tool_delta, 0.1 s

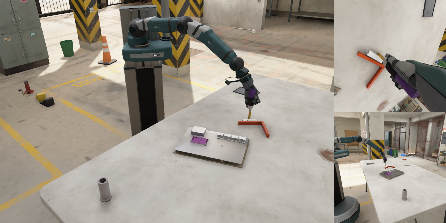R 436 687 1301, 20 51 -83, 57 63 52, 0, tips 72 92 78, 22 50 85, 5 42 72. Base. Camera 815, -2 48 88, 100 4 0

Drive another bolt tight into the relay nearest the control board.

R500503495500500500500t493503502i500498494m500502493 B500500500
